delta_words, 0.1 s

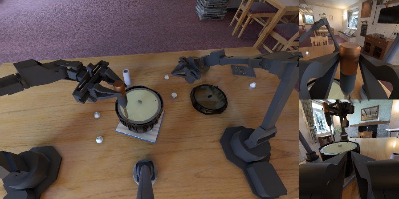R 114 458 483, -89 3 -45, -45 3 89, 7. L -85 310 259, 94 9 -34, -34 0 -94, 31. Head -6 54. Camera 659, 0 81 59, 100 0 0

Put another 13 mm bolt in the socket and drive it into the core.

R right 0 L right 0 close 5
